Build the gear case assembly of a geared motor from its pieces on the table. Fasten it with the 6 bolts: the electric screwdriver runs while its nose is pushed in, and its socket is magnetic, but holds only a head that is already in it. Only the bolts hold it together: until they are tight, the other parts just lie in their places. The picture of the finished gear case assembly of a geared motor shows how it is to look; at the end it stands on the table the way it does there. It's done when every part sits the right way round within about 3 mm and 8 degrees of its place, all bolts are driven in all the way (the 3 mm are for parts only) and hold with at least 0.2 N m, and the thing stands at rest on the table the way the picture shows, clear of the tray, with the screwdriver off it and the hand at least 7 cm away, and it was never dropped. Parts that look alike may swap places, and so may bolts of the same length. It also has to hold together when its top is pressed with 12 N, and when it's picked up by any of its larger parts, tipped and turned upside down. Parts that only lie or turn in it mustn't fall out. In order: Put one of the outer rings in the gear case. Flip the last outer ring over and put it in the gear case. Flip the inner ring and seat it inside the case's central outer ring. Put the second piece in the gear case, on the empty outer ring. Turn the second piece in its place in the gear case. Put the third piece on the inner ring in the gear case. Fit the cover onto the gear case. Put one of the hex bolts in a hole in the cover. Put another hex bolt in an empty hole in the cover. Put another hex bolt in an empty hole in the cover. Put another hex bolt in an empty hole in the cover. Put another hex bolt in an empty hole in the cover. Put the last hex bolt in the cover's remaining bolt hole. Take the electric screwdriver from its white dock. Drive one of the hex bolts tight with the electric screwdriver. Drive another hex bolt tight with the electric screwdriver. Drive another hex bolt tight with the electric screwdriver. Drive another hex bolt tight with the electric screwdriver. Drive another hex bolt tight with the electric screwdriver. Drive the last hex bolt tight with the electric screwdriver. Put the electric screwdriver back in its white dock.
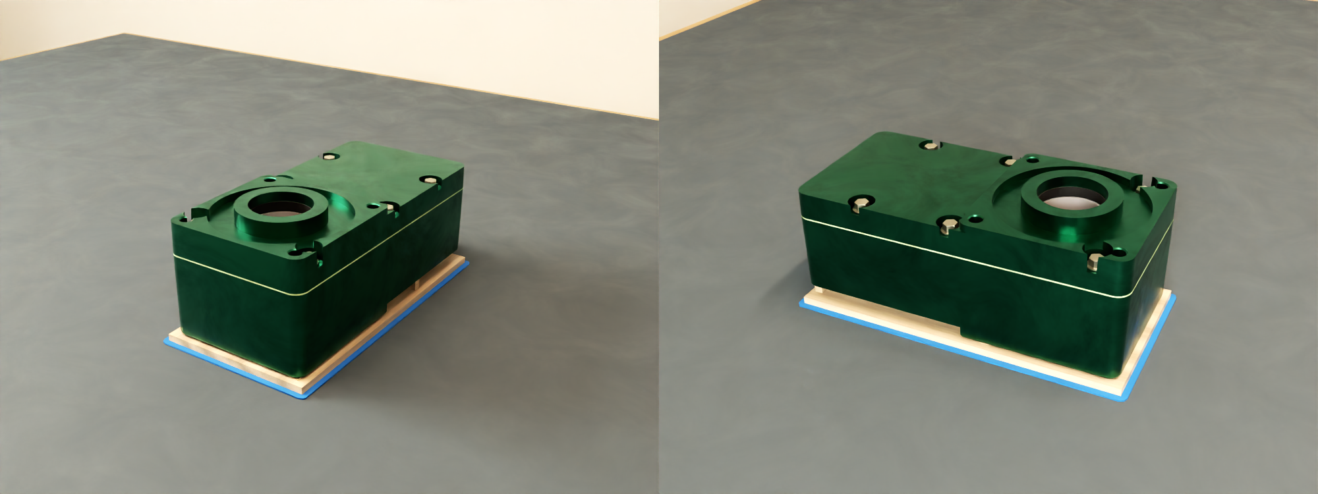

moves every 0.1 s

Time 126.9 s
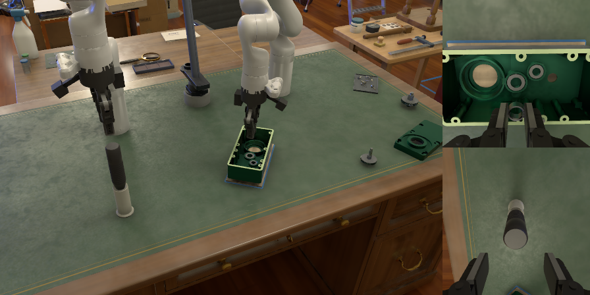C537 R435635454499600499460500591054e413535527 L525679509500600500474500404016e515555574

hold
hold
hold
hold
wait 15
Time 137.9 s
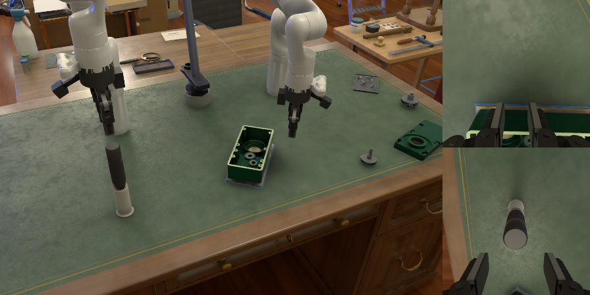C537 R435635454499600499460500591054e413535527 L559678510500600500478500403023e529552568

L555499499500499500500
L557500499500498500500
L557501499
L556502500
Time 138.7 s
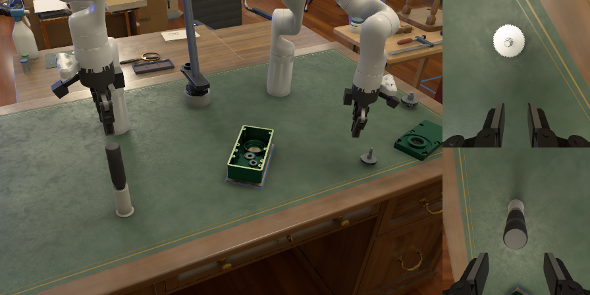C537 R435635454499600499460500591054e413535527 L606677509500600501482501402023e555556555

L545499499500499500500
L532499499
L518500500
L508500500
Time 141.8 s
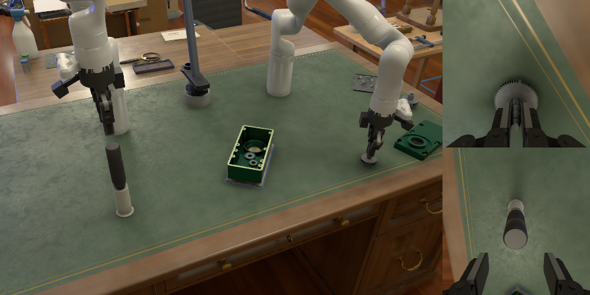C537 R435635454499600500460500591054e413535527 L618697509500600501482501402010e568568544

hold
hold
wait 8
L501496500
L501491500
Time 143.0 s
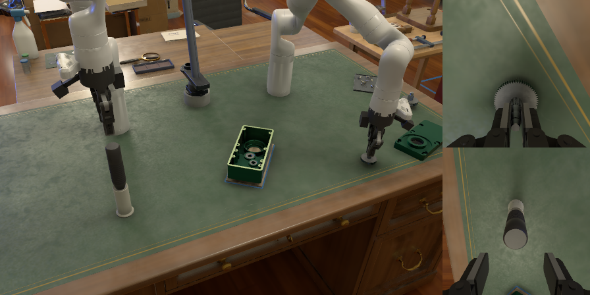C537 R435635454499600500460500591054e413535527 L619696510500600501483501402010e568568544

L495481499
L487472498
L473472497500499500500
L461478496
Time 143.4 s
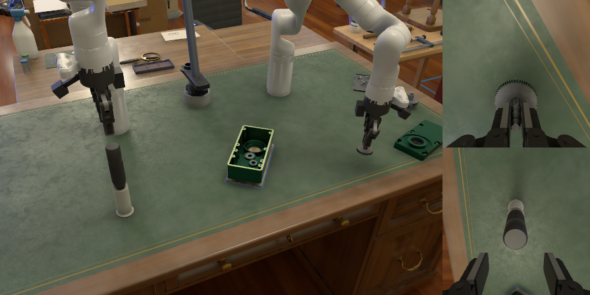C537 R435635454499600500460500591054e413535527 L611686509500600500484500401010e563562549

L451484495501499500500e463489513
L450485493500498499500
L450486494
L449487494500499500500
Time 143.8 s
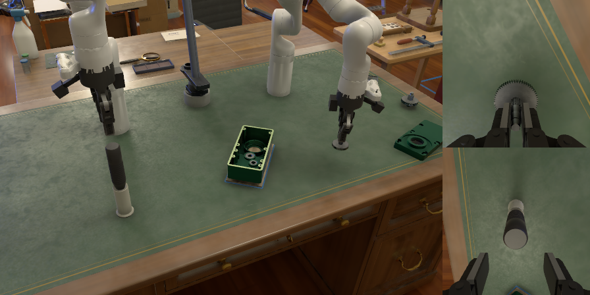C537 R435635454499600500460500591054e413535527 L590680506501600500486500401010e548557555

L448488495500499501500
L448490497
L448492497501499500500e470498513
L448494495501499500500
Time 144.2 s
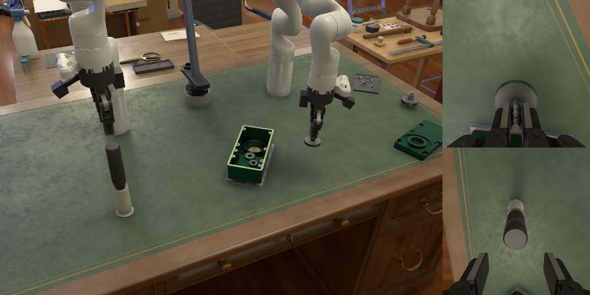C537 R435635454499600500460500591054e413535527 L568676504500600500487501401010e536555562

L448496495500498500500
L449496496
L448496496500499500500
L448497496e473506509
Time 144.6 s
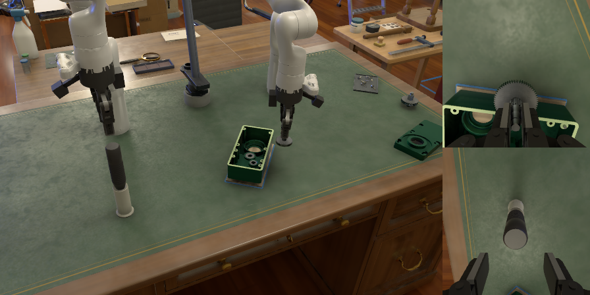C537 R435635454499600500460500591054e413535527 L546674502501600500490500401010e524555567

L451499497500499501500
L455500497500499501500
L466500497
L476501499500499500500
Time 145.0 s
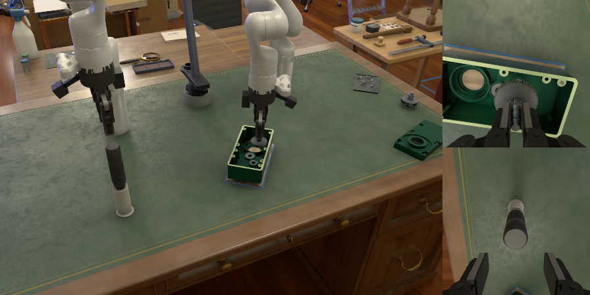C537 R435635454499600500460500591054e413535527 L529674501501600501491501400010e515558569

L488500499
hold
hold
hold
hold
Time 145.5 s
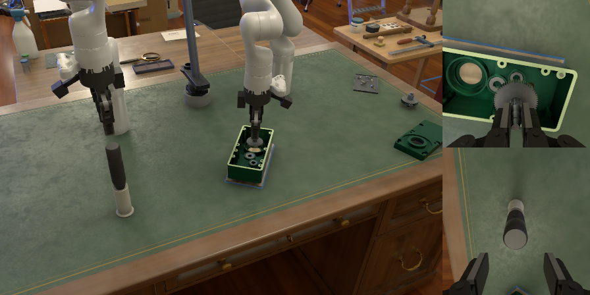C537 R435635454499600500460500591054e412535527 L527674501500600500492500400010e514558570

L500499500
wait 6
L500501500
L500506500
L500513500
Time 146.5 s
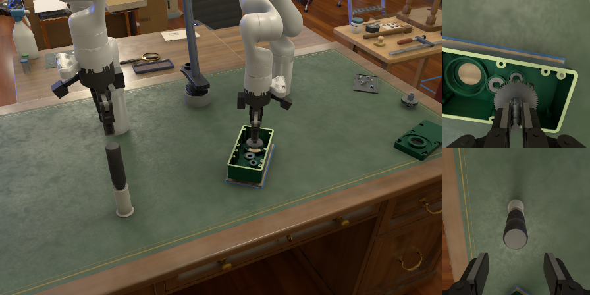C537 R435635454499600500460500591054e413535527 L527676501500600500492500400010e514559569

L500524500
L500531499
L500529500
L500521500
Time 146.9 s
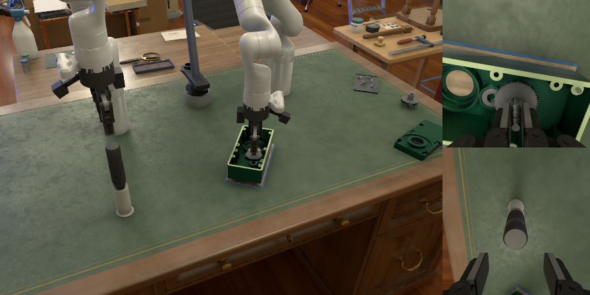C537 R435635454499600500460500591054e413535527 L527688501500600500492500400010e512563565

L500513500
L500509501500500501500e497505496
L500505500
L500504500500500500500
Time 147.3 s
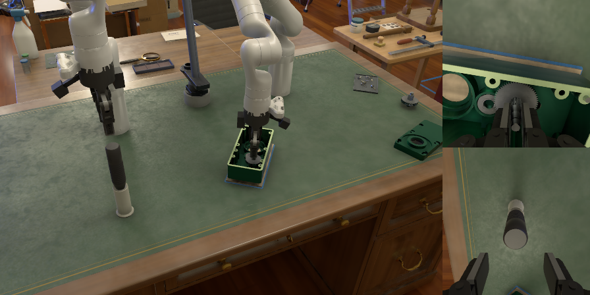C537 R435635454499600500460500591054e413535527 L527691501499600500492500400010e511565563

L500503500
L500502499
L500501499500499500500
L500501499500498500500
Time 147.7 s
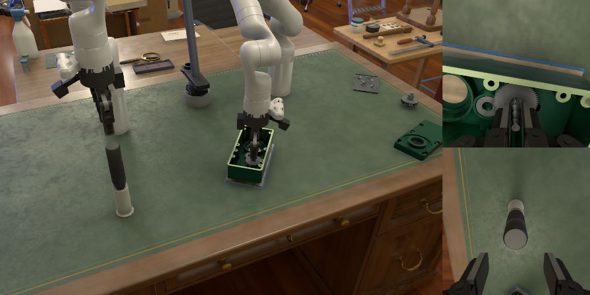C537 R435635454499600500460500591054e413535527 L527692501500600500493500400010e511566562

L500500499500496500500
L500499499500494500500
L500499499500490500500
L500499499500486500500
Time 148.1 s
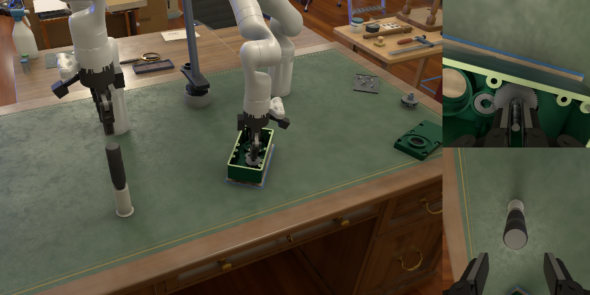C537 R435635454499600500460500591054e413535527 L527692500500600501504501400010e510567562

L500500499500485500500
L500500499499486500500
L501500499499488500500
L501501500500491500514
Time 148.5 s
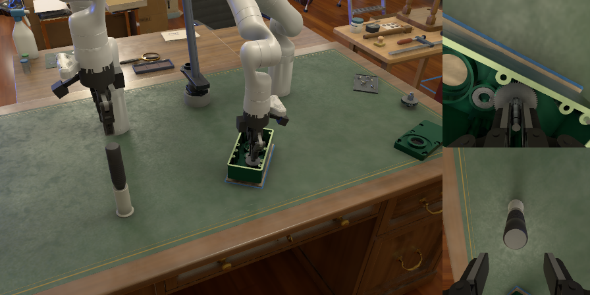C537 R435635454499600500460500591054e413535527 L527692500499600500524500403010e508568563

L501501500500495500511
L500501500
hold
hold
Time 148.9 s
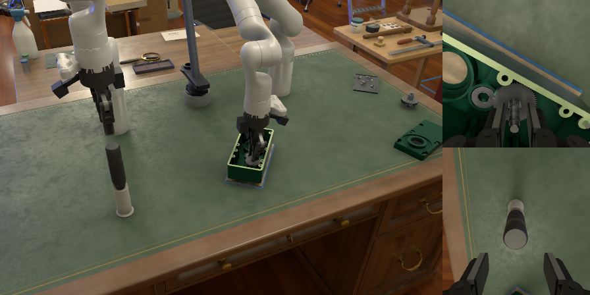C537 R435635454499600500460500591054e413535527 L527692500499600500526500404021e507568562

hold
hold
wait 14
L500500500500502500500
L500500500500506500500
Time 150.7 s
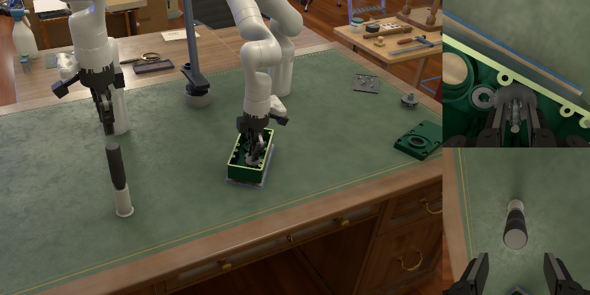C537 R435635454499600500460500591054e413535527 L527693500499600500524500403021e507568562

L500499500500512499500
L500499501500519499500
L499499501500521500500
L501499500500517500500
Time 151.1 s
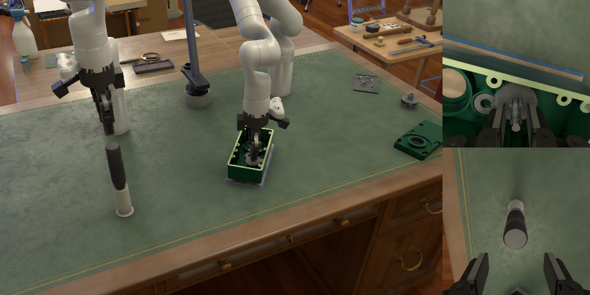C537 R435635454499600500460500591054e413535527 L527692500500600500498500400021e510567562

L500500500500511500500
hold
L500501500500501499479
hold
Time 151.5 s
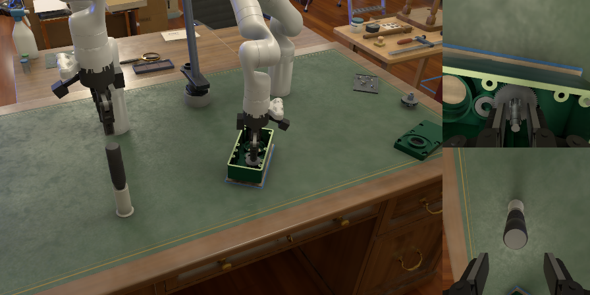C537 R435635454499600500460500591054e413535527 L527692500501600500492500400015e511566562

hold
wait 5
L500500501
L500499501
hold
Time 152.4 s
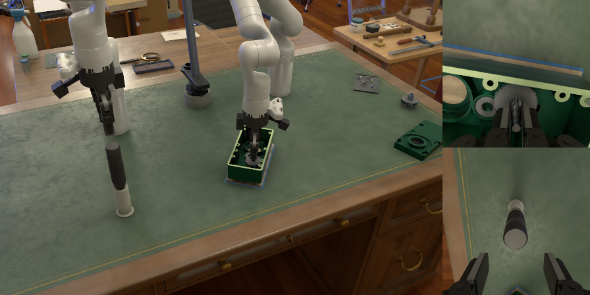C537 R435635454499600500460500591054e413535527 L527692501501600500492500400009e510566562

L500499500500500501500
L500500500
L501501500
L500502500
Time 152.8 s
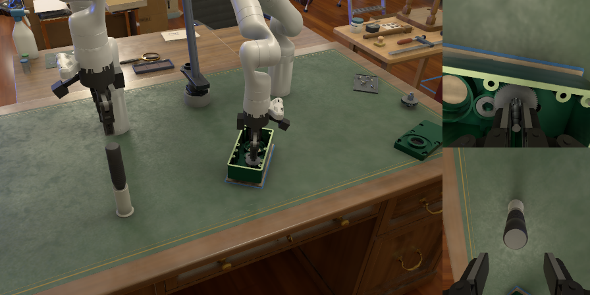C537 R435635454499600500460500591054e413535527 L527692501500600500492500400009e511566562

L500502500500498500500
L500501499500496500500
L501501499500495500500
L501501499500492500500
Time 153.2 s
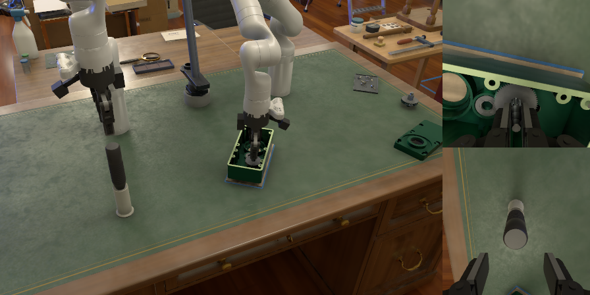C537 R435635454499600500460500591054e413535527 L527692500500600500496500400009e511566562

L501501499500487500500
L500501499500485500500
L500501499500486499500
L500501499500487499500
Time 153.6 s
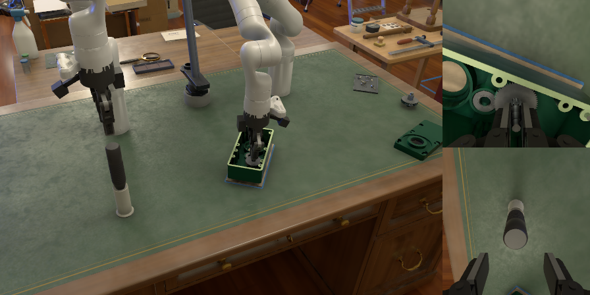C537 R435635454499600500460500591054e413535527 L527692500500600500516500401009e509567562

L500501499500490500500e493506500
L501501500500493500514
L501501500500497500511
hold
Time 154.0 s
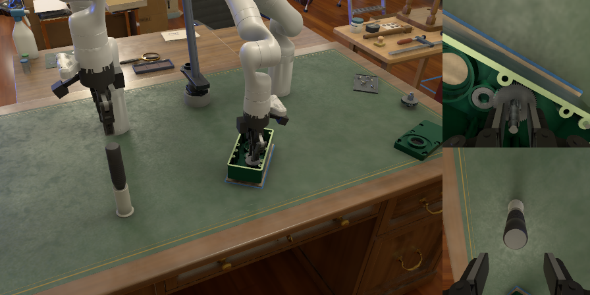C537 R435635454499600500460500591054e413535527 L527693500500600501526501403023e507569562

hold
L499500500
hold
hold
hold
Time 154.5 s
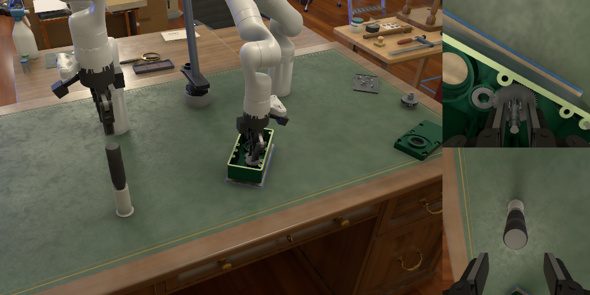C537 R435635454499600500460500591054e413535527 L527693500500600501526501403021e507569562

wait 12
L500500500500501500500
L500500500500505500500
L500499500500510500500
L499498501500517500500
